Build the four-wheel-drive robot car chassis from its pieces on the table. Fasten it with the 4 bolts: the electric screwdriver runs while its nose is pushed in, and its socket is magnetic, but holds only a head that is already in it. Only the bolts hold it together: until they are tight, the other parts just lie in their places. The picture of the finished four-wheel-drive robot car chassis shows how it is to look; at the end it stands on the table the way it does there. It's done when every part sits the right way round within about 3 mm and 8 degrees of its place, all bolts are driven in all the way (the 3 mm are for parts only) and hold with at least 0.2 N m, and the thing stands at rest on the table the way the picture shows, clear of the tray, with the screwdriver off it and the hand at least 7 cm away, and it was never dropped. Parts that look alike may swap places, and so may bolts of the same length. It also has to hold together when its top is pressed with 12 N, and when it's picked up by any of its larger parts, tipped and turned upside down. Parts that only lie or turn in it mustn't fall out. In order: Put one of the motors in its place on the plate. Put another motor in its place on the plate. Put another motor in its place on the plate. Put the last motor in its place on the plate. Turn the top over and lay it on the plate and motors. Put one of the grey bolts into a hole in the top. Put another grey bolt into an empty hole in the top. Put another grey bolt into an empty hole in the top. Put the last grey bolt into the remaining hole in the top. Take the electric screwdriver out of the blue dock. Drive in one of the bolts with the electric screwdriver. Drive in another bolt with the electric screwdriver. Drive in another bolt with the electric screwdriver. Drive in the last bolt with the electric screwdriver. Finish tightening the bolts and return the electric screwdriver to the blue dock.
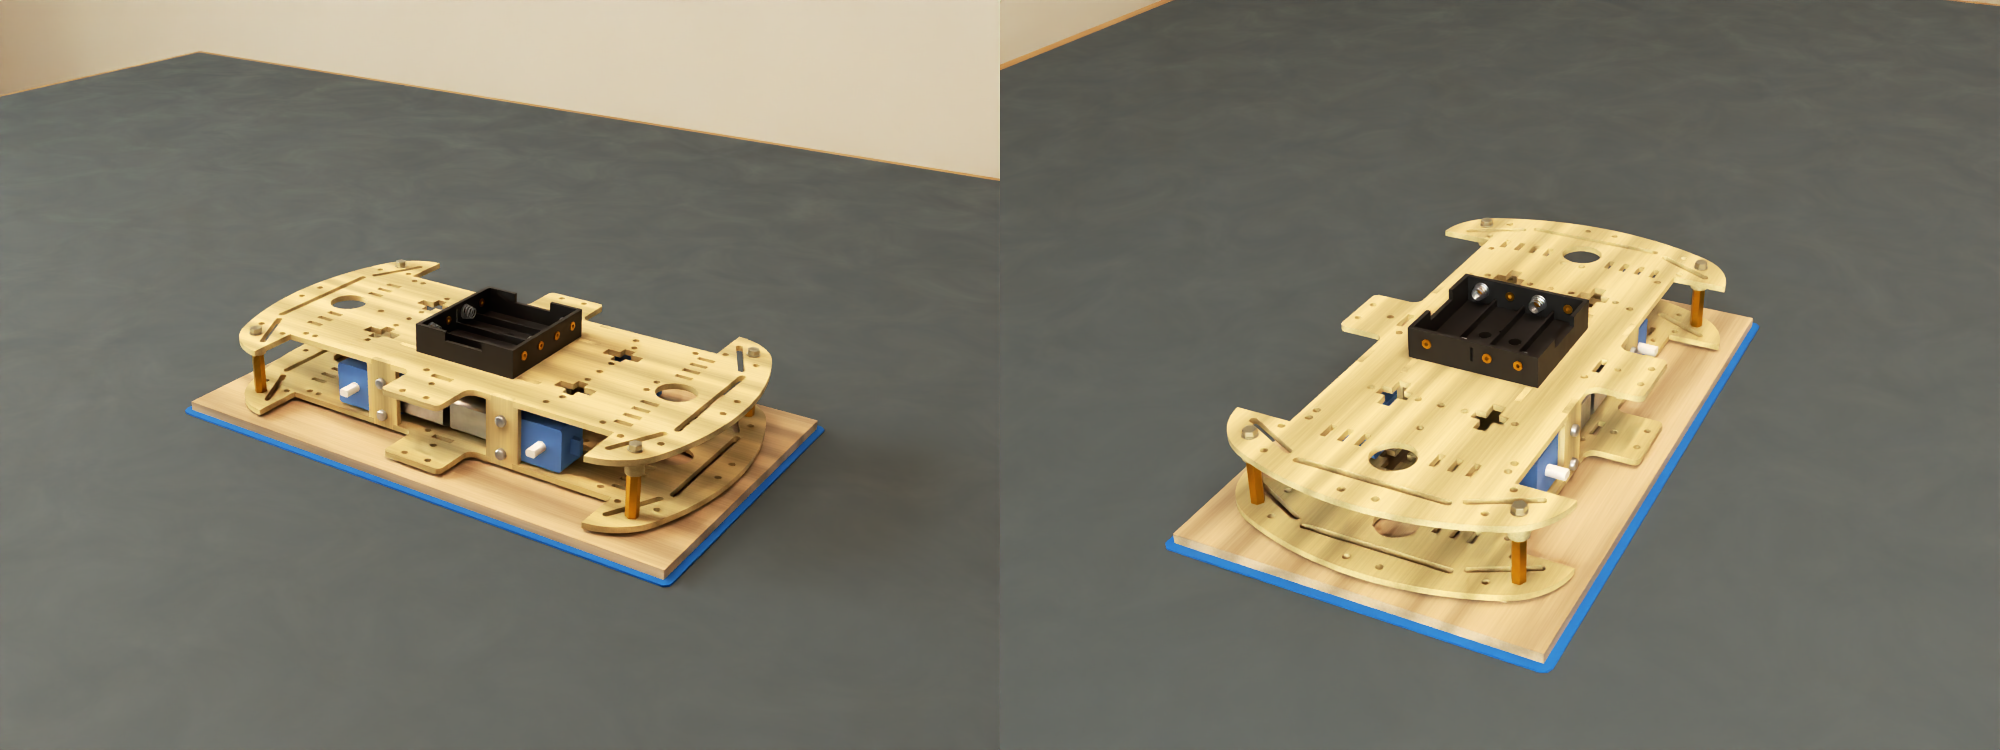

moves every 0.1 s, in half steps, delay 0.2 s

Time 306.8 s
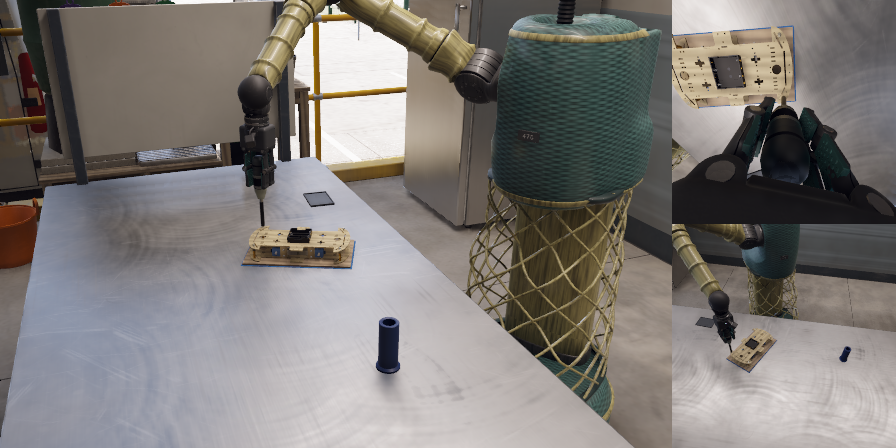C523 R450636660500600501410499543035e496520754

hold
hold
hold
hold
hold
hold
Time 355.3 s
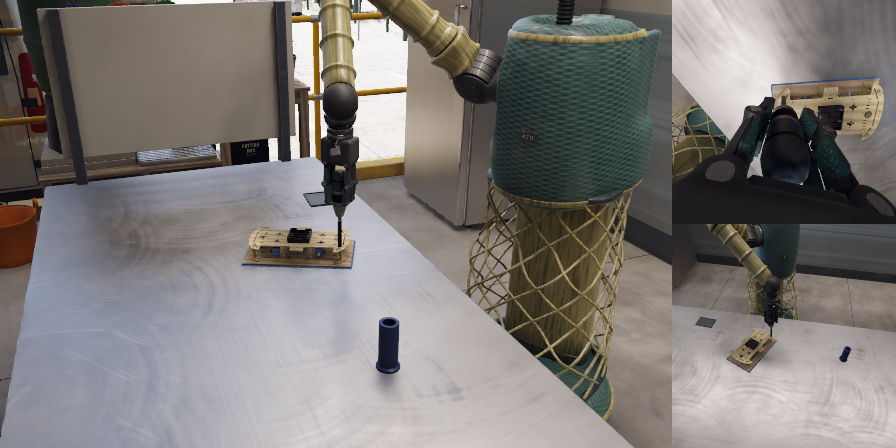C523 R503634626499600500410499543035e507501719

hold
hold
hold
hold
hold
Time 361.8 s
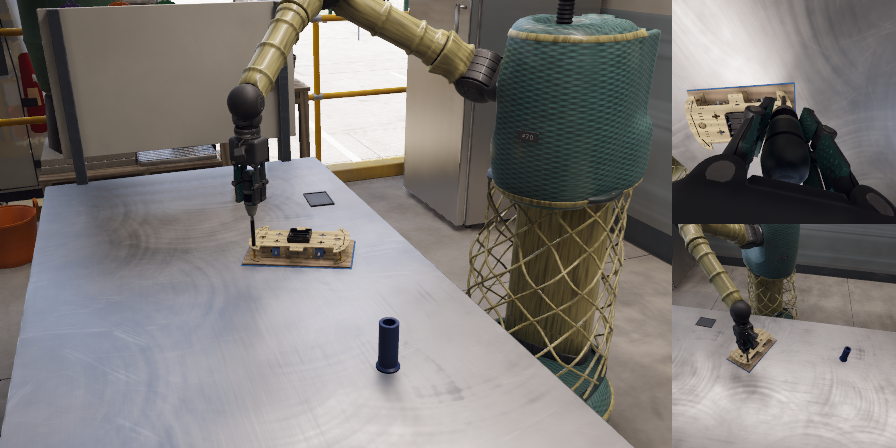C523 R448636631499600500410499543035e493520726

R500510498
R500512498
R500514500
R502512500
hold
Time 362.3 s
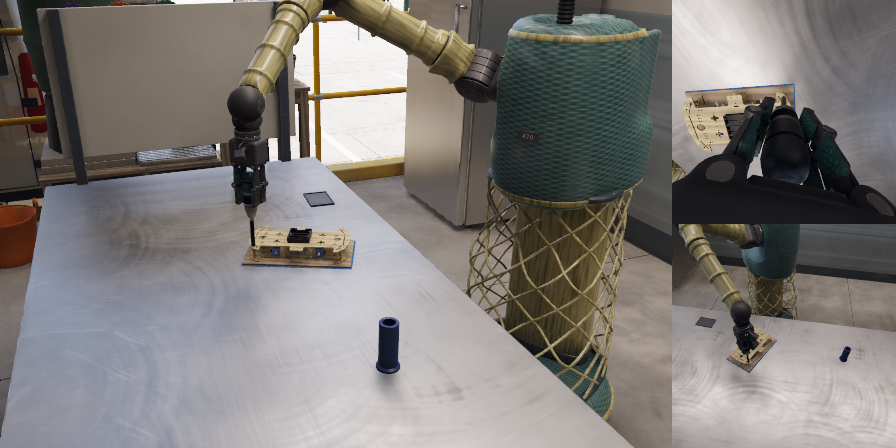C523 R448637630498600500410498543035e493521725

hold
hold
hold
R502510504
R502508498
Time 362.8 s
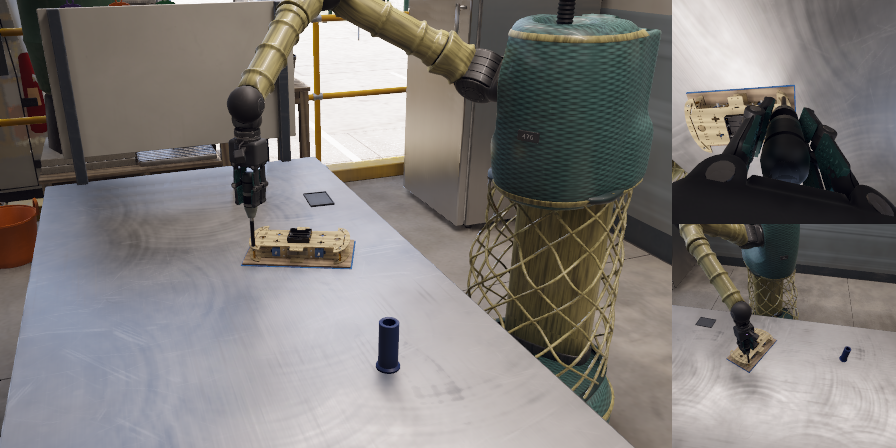C523 R447637630498600500410498543035e493521725

R498504500
R500488504e500498504
R502476498
R500482498
hold
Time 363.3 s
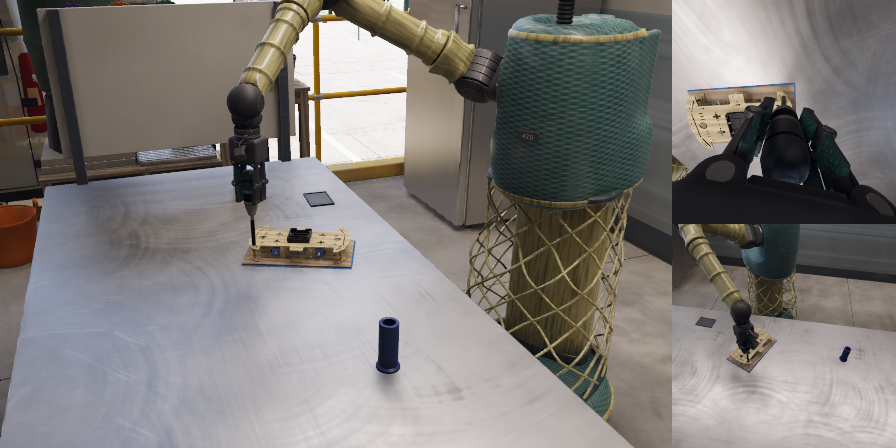C523 R448635630499600500410499543035e493521726

R502494500
hold
hold
hold
hold
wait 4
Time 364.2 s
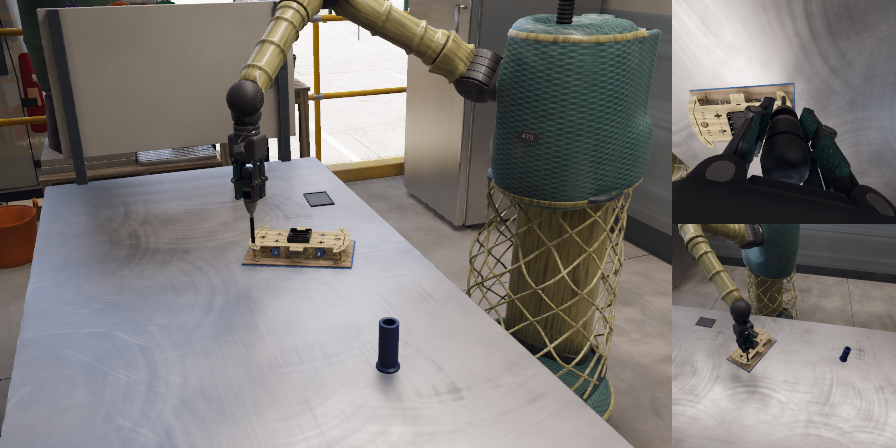C523 R448634630499600500410499543035e493520726

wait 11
R502498500
R502502502
R502504502
R502504500
R502504500
R502504500
R502502500
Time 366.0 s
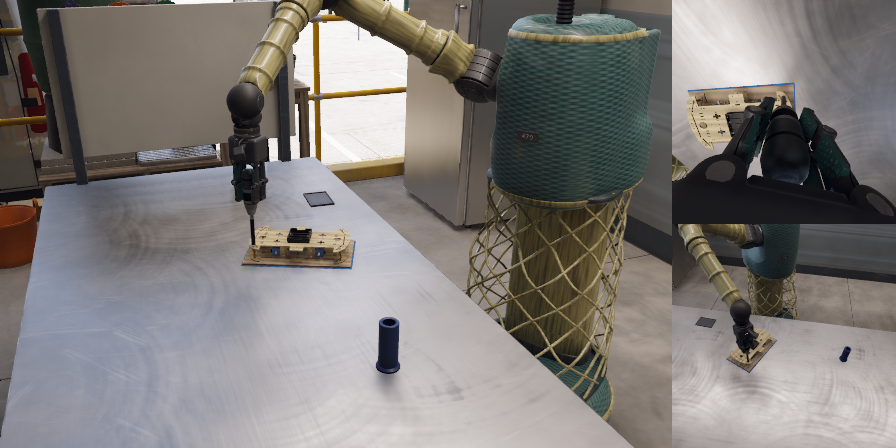C523 R448636630499600500410499543035e493520726

R502502500
R502504500
R502504500
R502506500
R502510500
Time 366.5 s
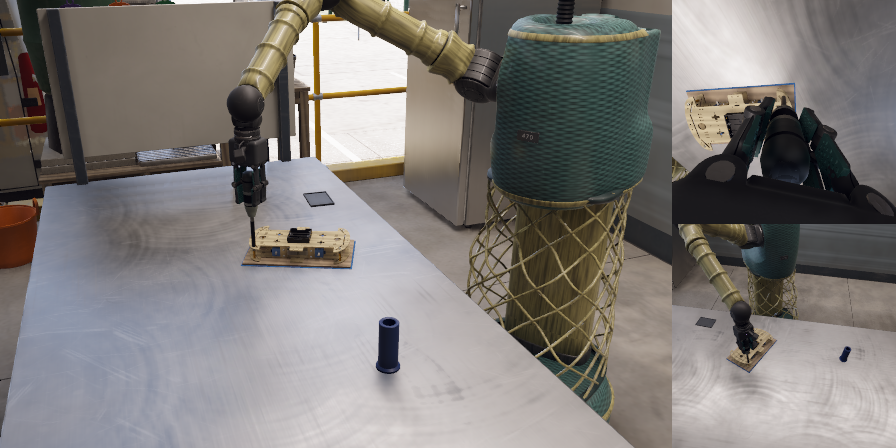C523 R448637630499600500410499543035e493521726

R500510500
R500510500
hold
hold
hold
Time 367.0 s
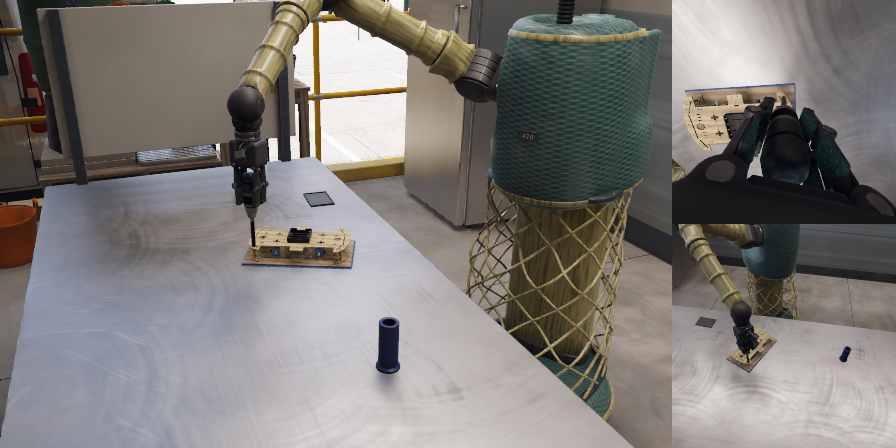C523 R448638630499600500410499543035e493521725

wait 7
R500504500
R500500500
R500488500
R500474498
R500474498e503494510
hold
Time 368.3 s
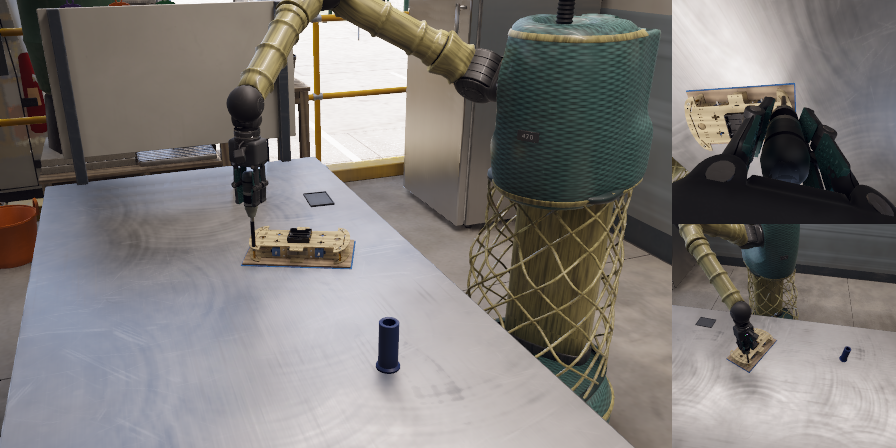C523 R448637630499600500410499543035e493521726

R502494500
hold
hold
hold
hold
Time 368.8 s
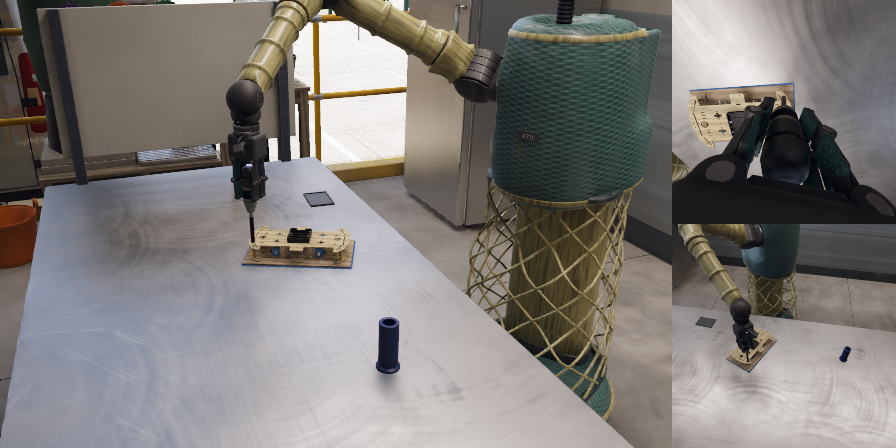C523 R447634630499600500410499543035e493520727

hold
hold
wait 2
R502486504
R505472514
R507464536
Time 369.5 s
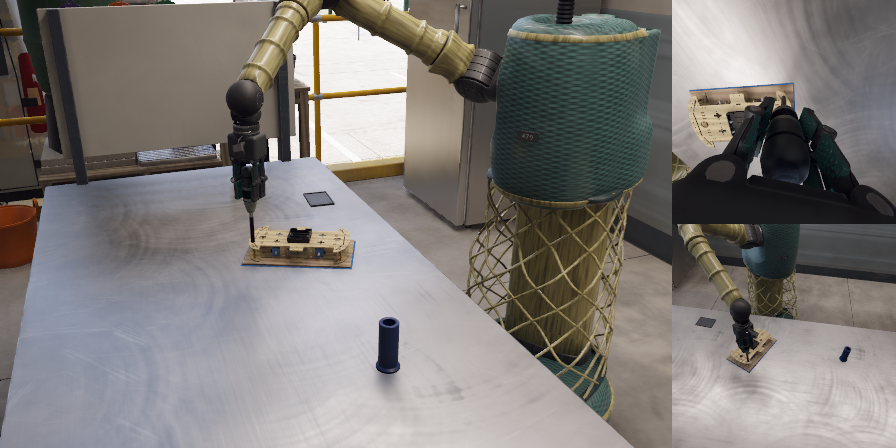C523 R447634630499600500410499543035e493520727

R509470565
R509480584e509492588
R509490590
R509500584
R508506570
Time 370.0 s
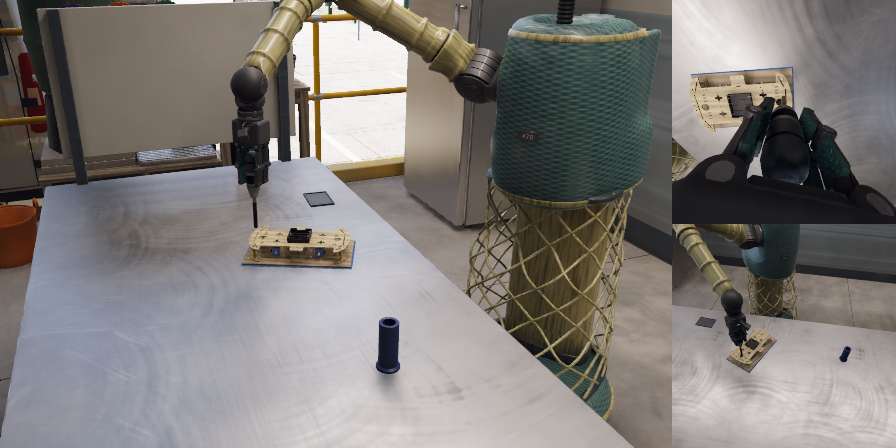C523 R449627643498600500410499543035e496517741

R506510552e504510548
R505516532
R503514516
R502506506
hold
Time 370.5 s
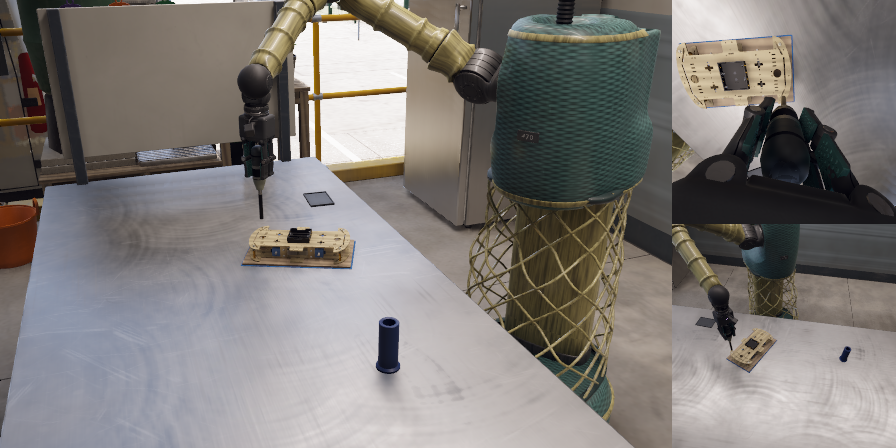C523 R450630659499600500410499543035e497518756

hold
hold
hold
hold
hold
hold
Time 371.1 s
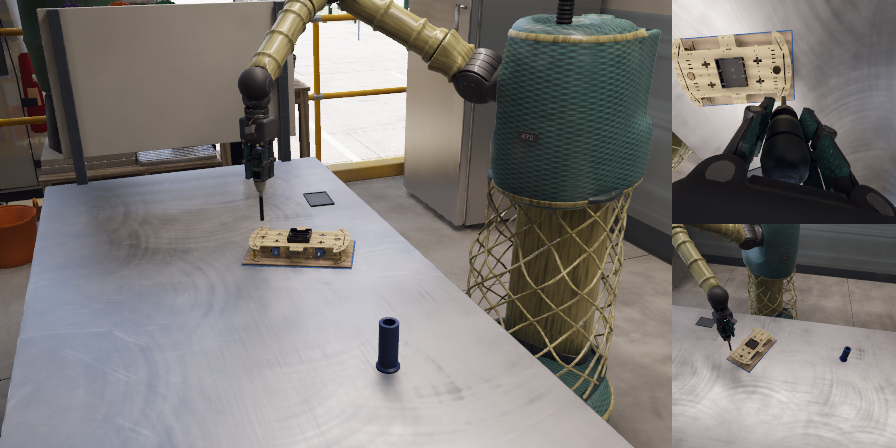C523 R450631660499600500410499543035e497519757

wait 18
R502502500
R502506500
R502510500
R502510500
R502508498
R502504498
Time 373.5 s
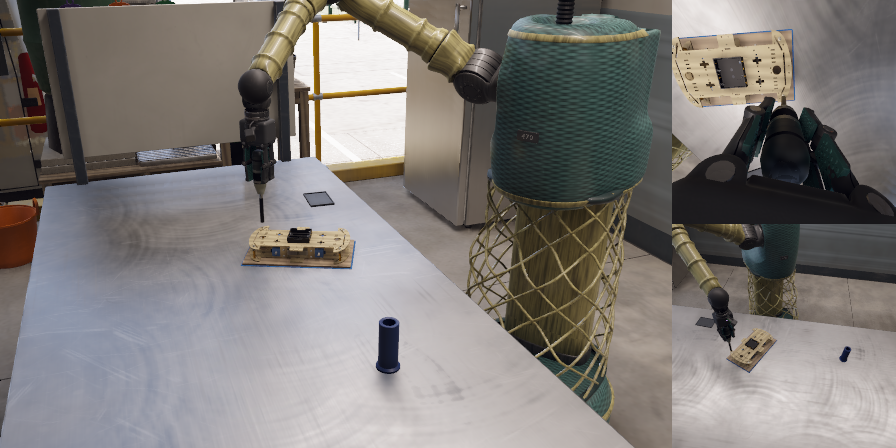C523 R450633660499600500410499543035e497519756

R502504498
R504504500
R502504500
R500502500
R500502500
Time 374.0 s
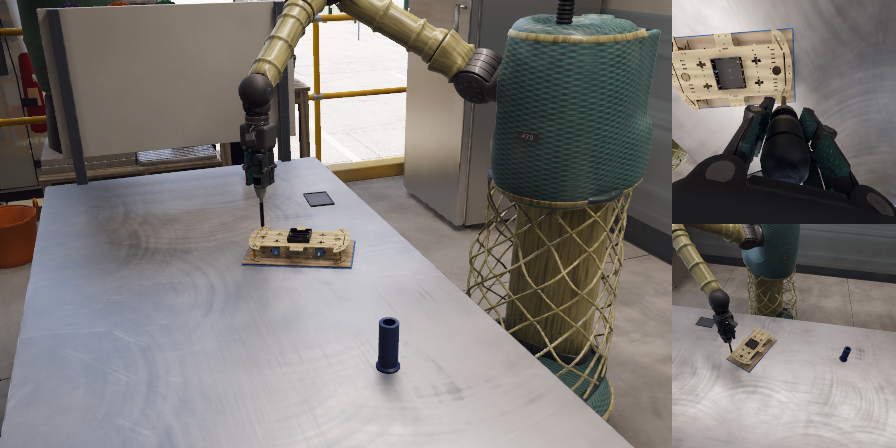C523 R450636660499600500410499543035e496520755

R502506500
R502508500
R502510500
R502512502498500500500e495512506
R502512502
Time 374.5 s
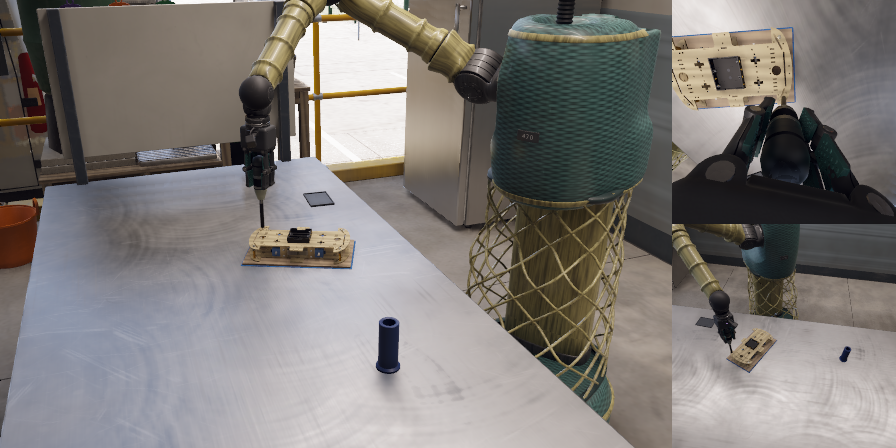C523 R450637660499600500410499543035e496520754

R500508500
hold
hold
hold
hold
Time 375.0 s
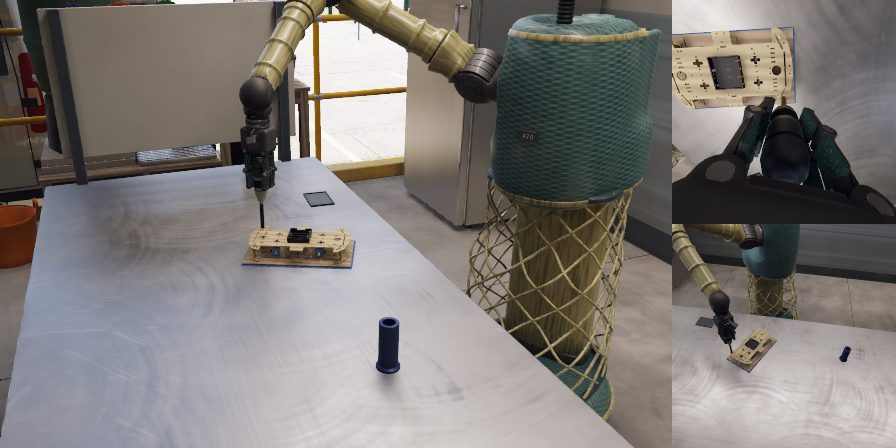C523 R450638660499600500409499542035e495521755

hold
R502504500
R502500500
R502488498
R500474498
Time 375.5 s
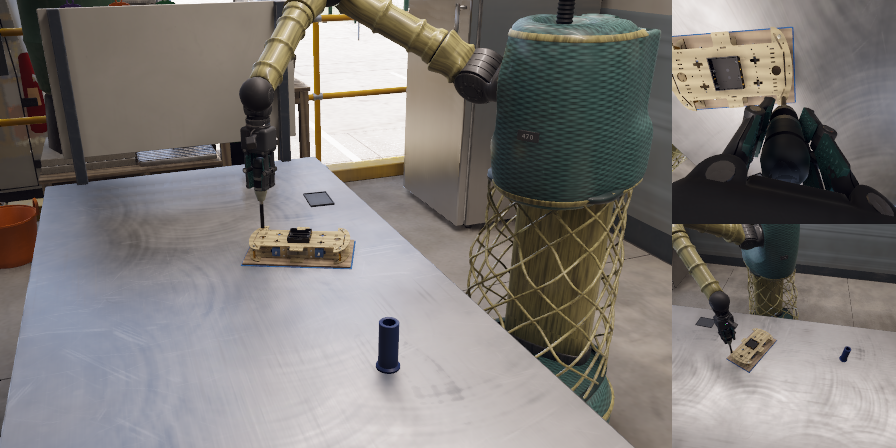C523 R450638660498600500410499543035e495521755

R500476498
R502484500
hold
hold
hold
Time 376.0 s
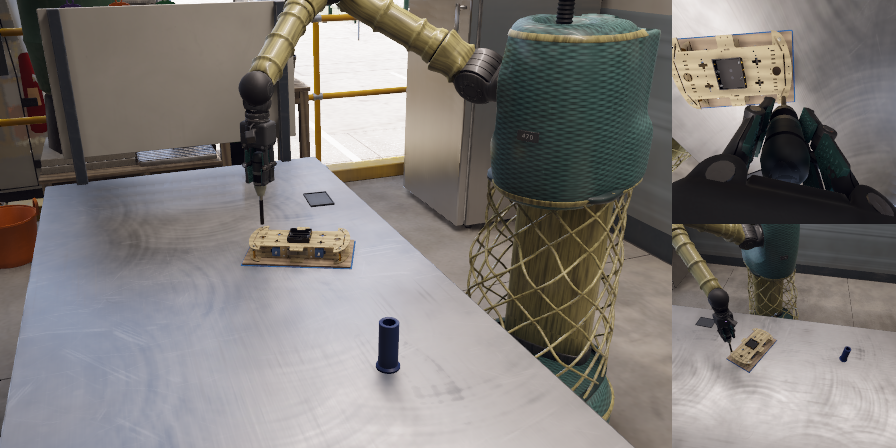C523 R450634660499600499410499543035e497519756

hold
hold
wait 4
R504490500
R512478499
R530468498e511486513
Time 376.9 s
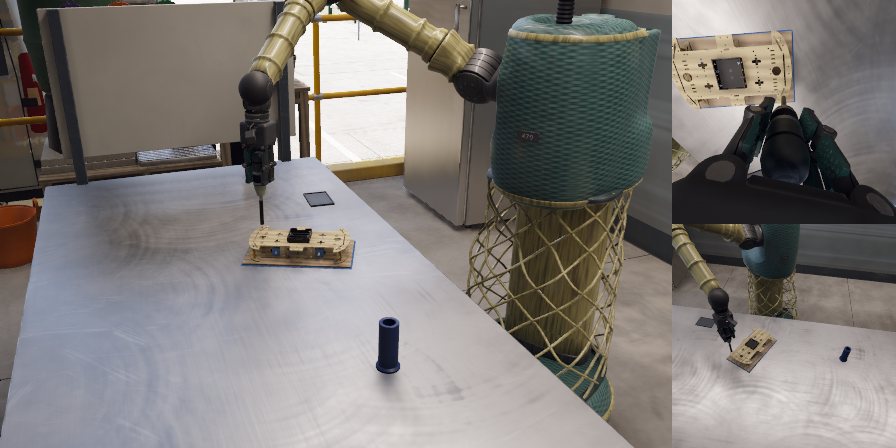C523 R450634660499600499410499543035e497519756

R562466495
R588470493e523468512
R604476494
R608482495e523468508
R610490493
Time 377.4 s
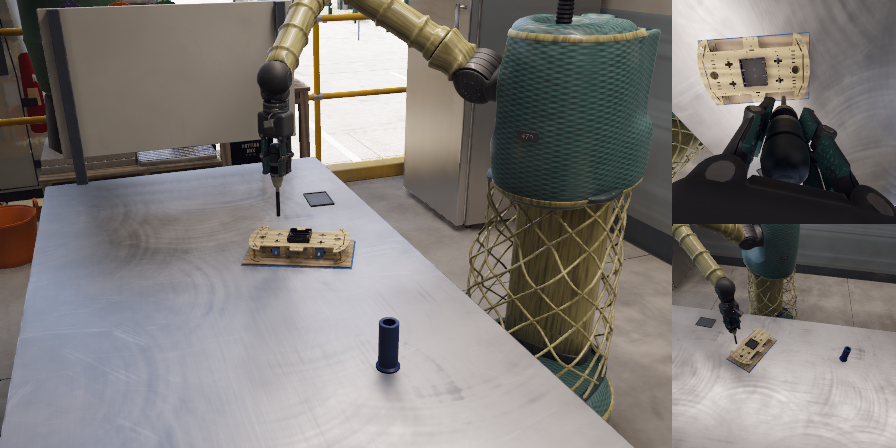C523 R465627659498600499410498543035e501514759

R609496489e519472490
R605504489502500498500
R598508490e514476477
R582510491
R564514493
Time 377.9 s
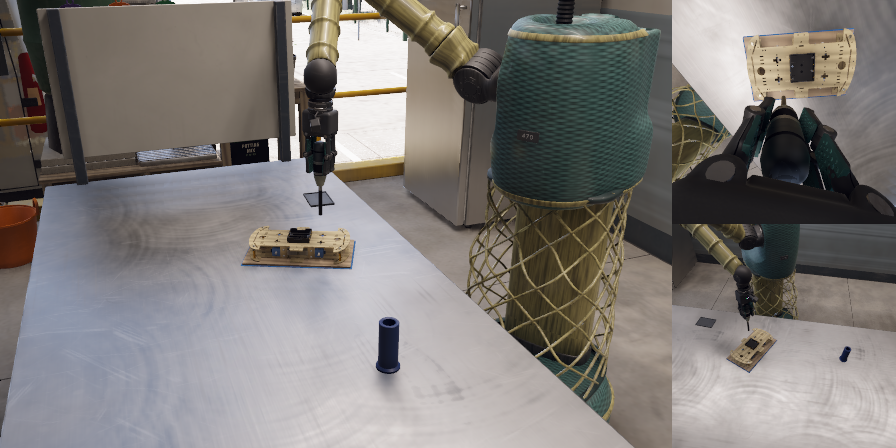C523 R493626657498600500410498543035e507504758

R542518495e499496482
R524518496
R510510499
hold
hold
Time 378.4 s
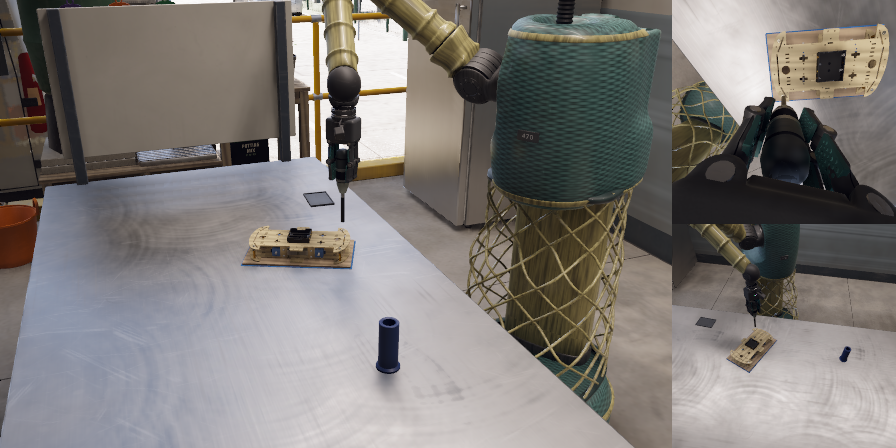C523 R506631655499600500410499543035e508501752

hold
hold
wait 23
R500504500
R500510502
R502512502
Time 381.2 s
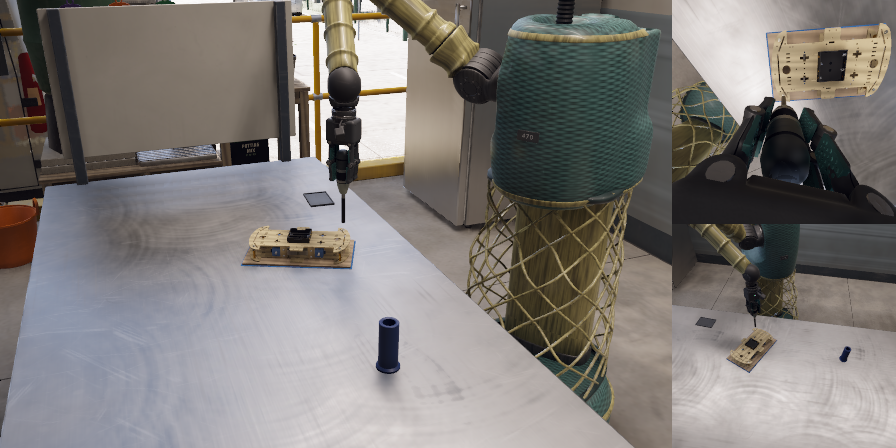C523 R506631655499600500410499543035e508501752

R502510500
R502508498
R502508500
R502508502
R502504502
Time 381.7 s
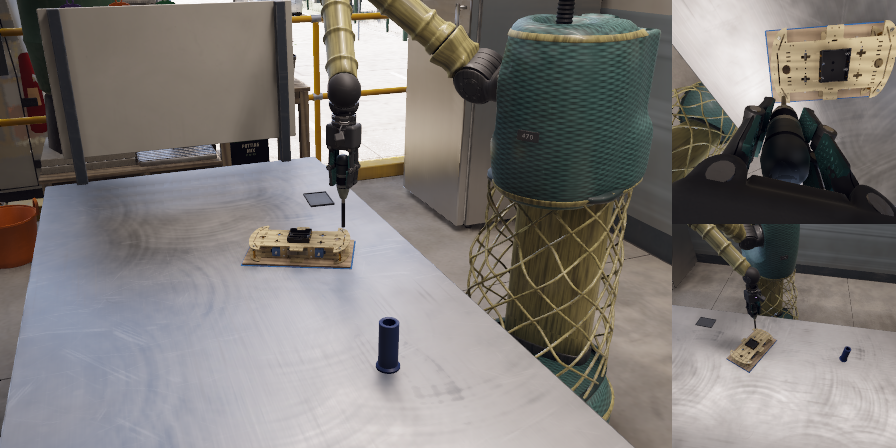C523 R506635655499600500410499543035e507502750

R502502500
R502502500
R502506500e494508502
R502508500
R500510500
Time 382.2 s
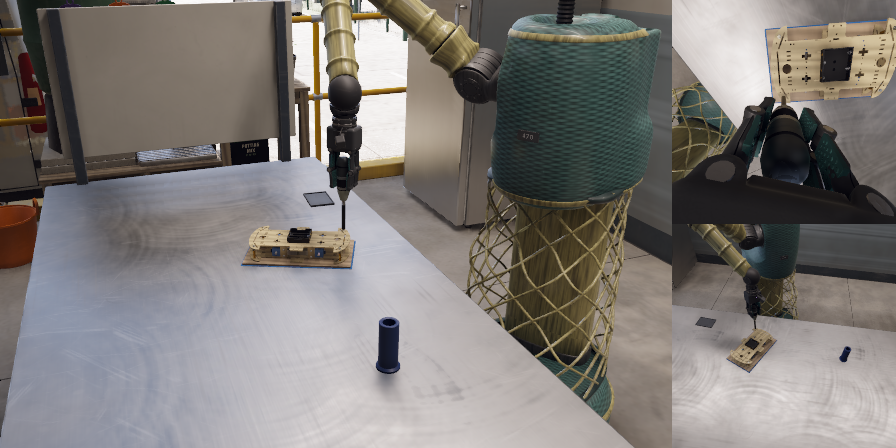C523 R506636656498600500410498543035e507502748

R502510500
R500512500
R502512502
R502512500
R502508500
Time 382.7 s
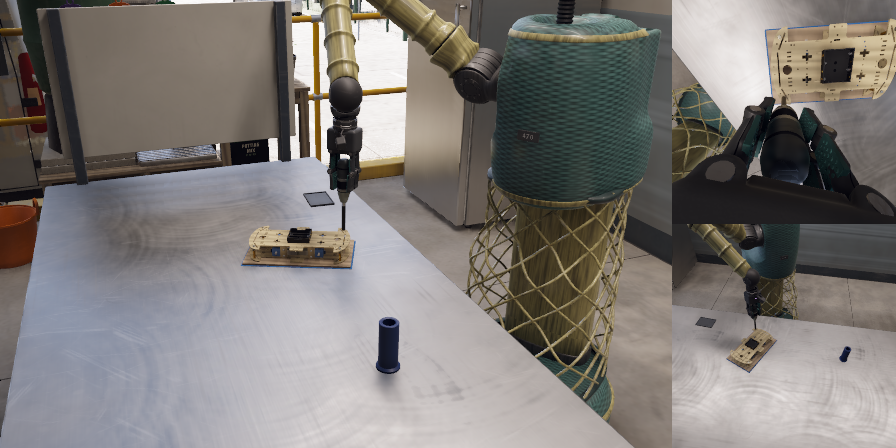C523 R506638656498600499409499542035e506503749

hold
hold
R500508502
R500506502
R500504502
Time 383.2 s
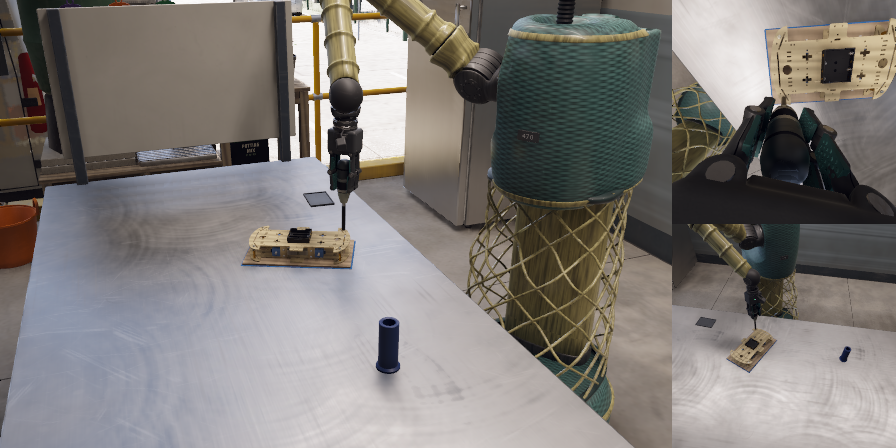C523 R506638655498600500410498543035e506503747

R500496502
R502482502
R502472502
R502476502
hold
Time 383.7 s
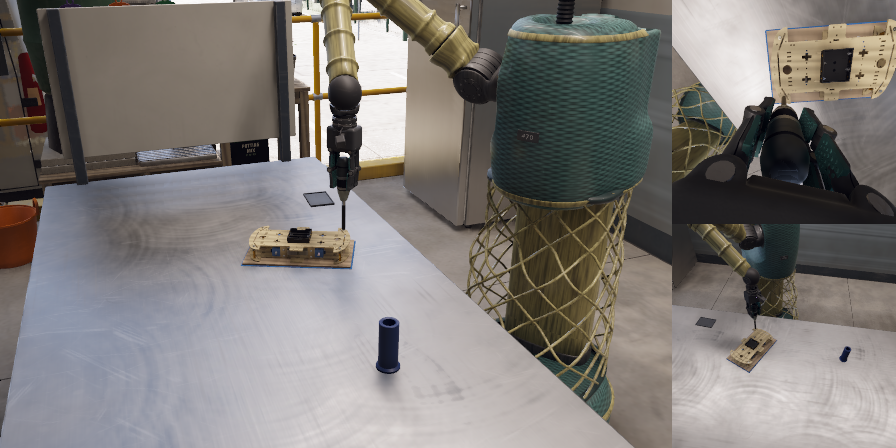C523 R506636656499600500410499543035e507502749

hold
R500498498
hold
hold
hold
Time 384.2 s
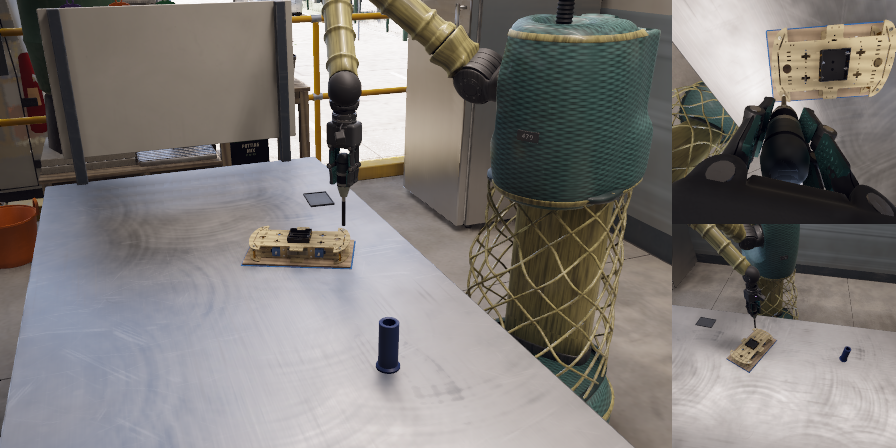C523 R506634656499600500410499543035e508501750

hold
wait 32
R502490496
R503474488e504498506
R508460471
R512458447
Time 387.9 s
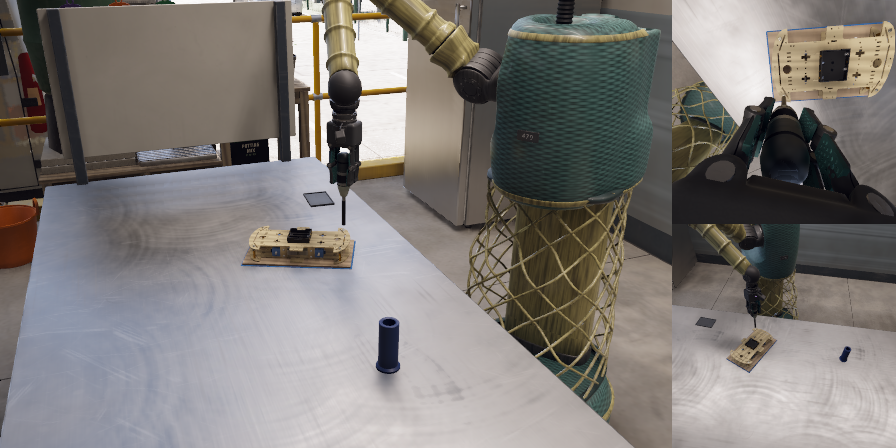C523 R506632655499600500410499543035e508501750

R514462423
R514466407e502486422
R514472401
R512476401
R512480399e505498415
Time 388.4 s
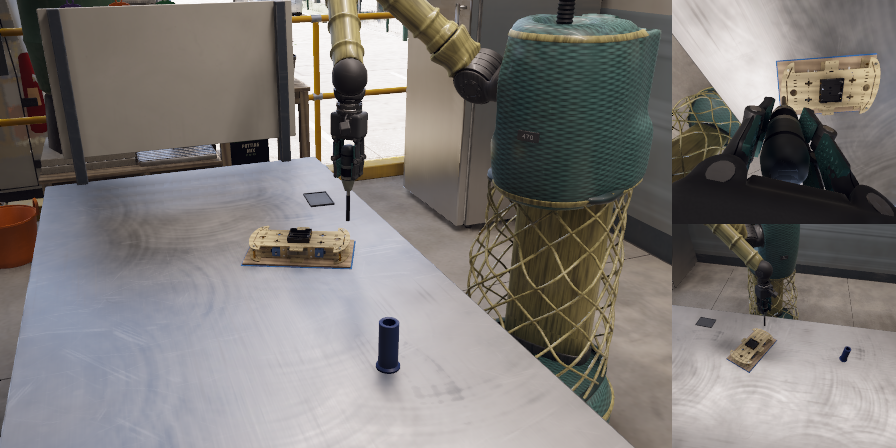C523 R509623637499600501410498543035e510497738

R513480395
R513482393
R513482395e511506413
R516480396
R516482396
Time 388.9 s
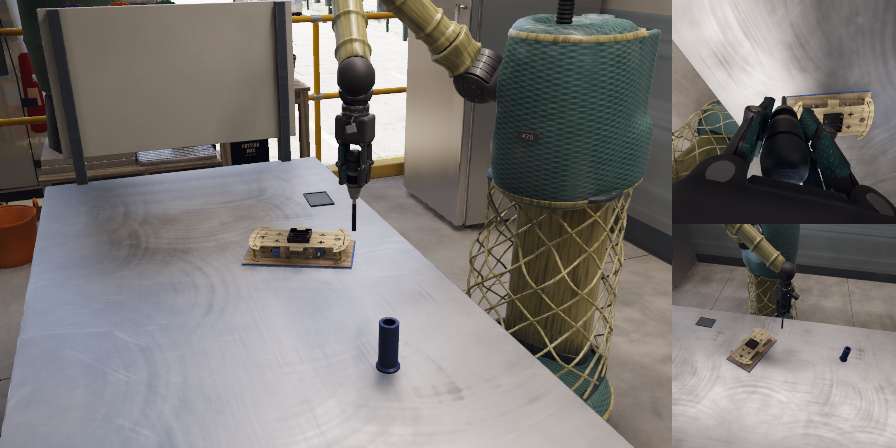C523 R512618609499600501410499543035e512496713

R518482396e517514416
R518484396
R516486398
R514488401
R514490399e520528420
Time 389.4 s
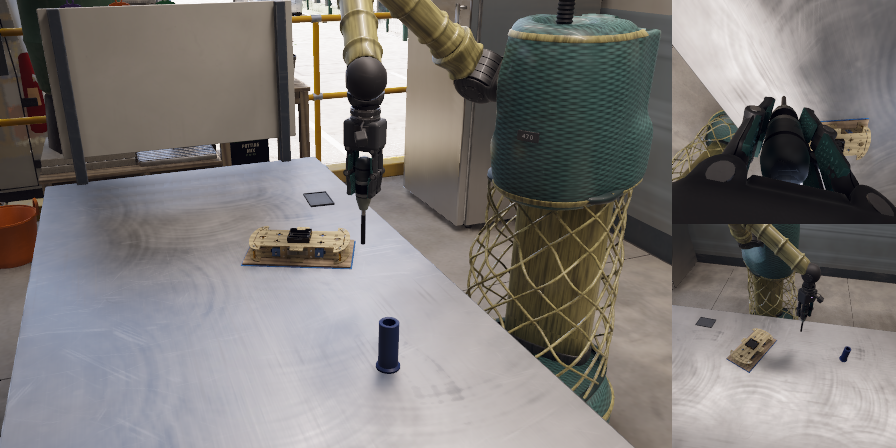C523 R517614581499600501410499543035e516499689

R515492394
R515496392
R515498394
R516498398e530546419
R514496399
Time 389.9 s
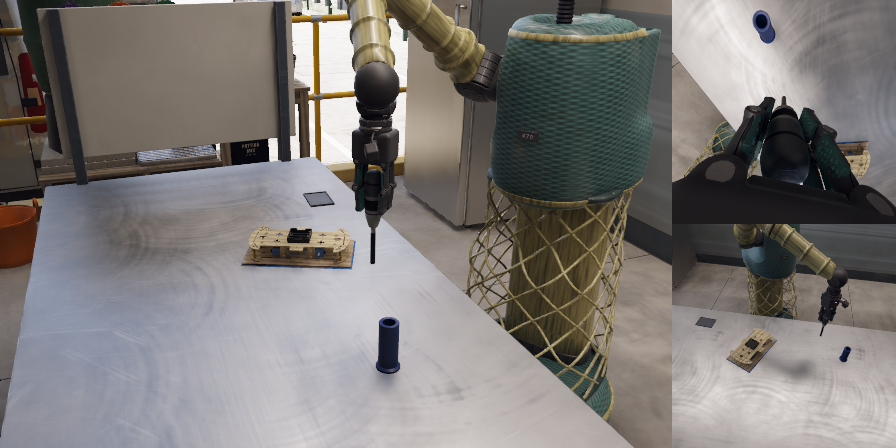C523 R521612552499600501410499543035e523507666

R514500401
R516504402
R515508412
R510510427
R506514447e521546458
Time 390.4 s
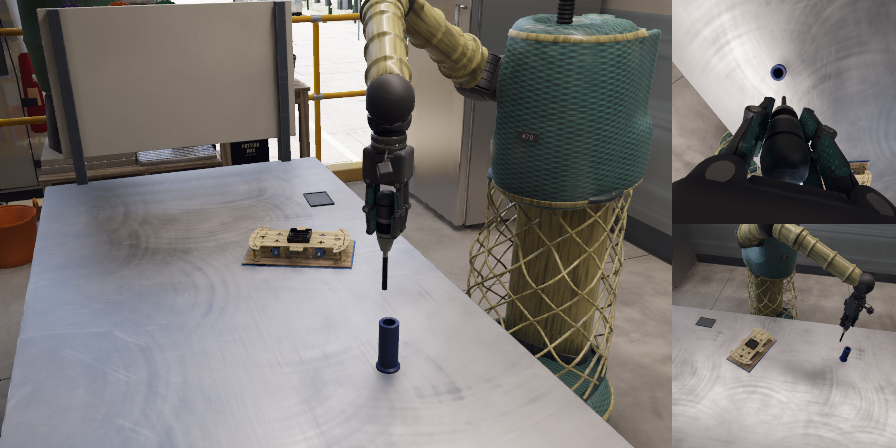C523 R525613525499600501410499543035e533521643

R502520470
R499520488
hold
hold
R500496502
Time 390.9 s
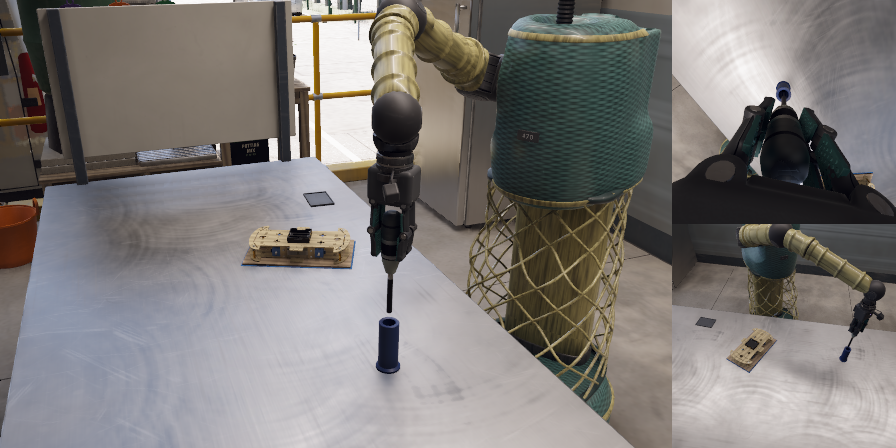C523 R526618515499600500410499543035e539533632

hold
R500498500
hold
hold
hold
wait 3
